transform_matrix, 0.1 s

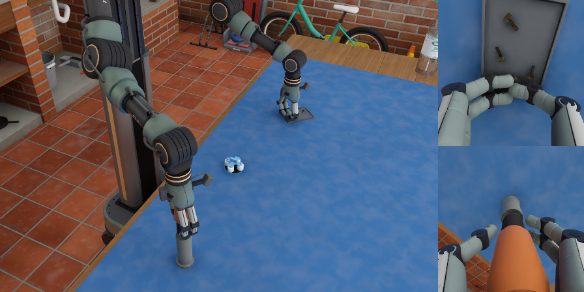R 521 -510 141, 2 -1 -100, 87 -50 2, 38, tips 0 -27 144, 12 28 146, -12 28 146. L 469 256 3, 0 0 -100, 83 -56 0, 0, tips 0 6 130, 12 -5 131, -12 -5 128. Base. Camera 958 -1062 924, -41 68 -61, 85 53 1
right matrix: 0.501 0.865 0.016 0.521 0.866 -0.501 -0.007 -0.510 0.002 0.017 -1.000 0.141; gripper: 0.038; thumb: 0.000 -0.027 0.144; index: 0.012 0.028 0.146; middle: -0.012 0.028 0.146
left matrix: 0.563 0.827 -0.002 0.469 0.827 -0.563 -0.003 0.256 -0.003 0.000 -1.000 0.003; gripper: 0.000; thumb: 0.000 0.006 0.130; index: 0.012 -0.005 0.131; middle: -0.012 -0.005 0.128
base: 0.000 0.000 0.000

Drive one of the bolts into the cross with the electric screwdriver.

right matrix: 0.501 0.866 0.009 0.520 0.866 -0.501 -0.004 -0.510 0.001 0.010 -1.000 0.135; gripper: 0.043; thumb: 0.000 -0.032 0.145; index: 0.012 0.031 0.146; middle: -0.012 0.031 0.146
left matrix: 0.561 0.828 -0.003 0.470 0.828 -0.561 -0.001 0.254 -0.003 -0.002 -1.000 0.002; thumb: 0.000 0.004 0.128; index: 0.012 -0.002 0.129; middle: -0.012 -0.006 0.129
